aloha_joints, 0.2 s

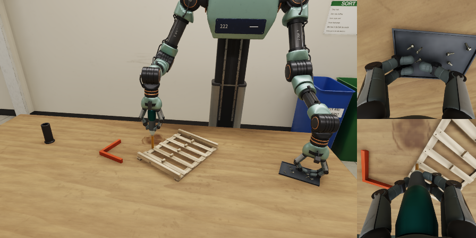R joints -2 25 98 24 -95 -89, 413 -371 131, 2 -3 -100, -5 100 -3, 21, tips 0 -20 145, 12 20 146, -12 16 145. L joints 19 7 54 7 -73 65, 492 302 3, 0 0 -100, -35 -93 0, 9, tips 0 14 130, 12 -13 131, -12 -12 131. Torso joints 864. Base. Camera 1306 -138 605, -90 -11 -43, -13 99 1
[0.325, 0.123, 0.934, 0.126, -1.267, 1.130, 0.07, 0.000, 0.014, 0.130, 0.012, -0.013, 0.131, -0.012, -0.012, 0.131, -0.032, 0.431, 1.714, 0.412, -1.650, -1.558, 0.17, 0.000, -0.020, 0.145, 0.012, 0.020, 0.146, -0.012, 0.016, 0.145, 0.864, 0.000, 0.000, 0.000]

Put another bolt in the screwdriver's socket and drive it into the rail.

[0.332, 0.122, 0.914, 0.125, -1.255, 1.128, 0.02, 0.000, 0.009, 0.130, 0.012, -0.007, 0.131, -0.012, -0.007, 0.131, -0.033, 0.426, 1.699, 0.410, -1.639, -1.562, 0.05, 0.000, 0.003, 0.134, 0.012, 0.001, 0.139, -0.012, 0.002, 0.140, 0.864, 0.000, 0.000, 0.000]
